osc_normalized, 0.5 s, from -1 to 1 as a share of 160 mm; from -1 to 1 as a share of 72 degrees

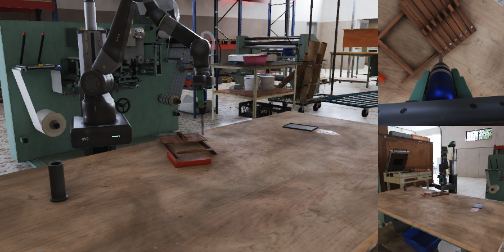R 326 404 177, 0 3 -100, -81 59 2, 36. Base. Camera 1676 -71 420, -93 29 -23, 30 95 -1

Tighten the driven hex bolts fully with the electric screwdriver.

[0.007, 0.033, 0.004, -0.033, 0.000, -0.001, 0.53, 0.000, 0.000, 0.000]
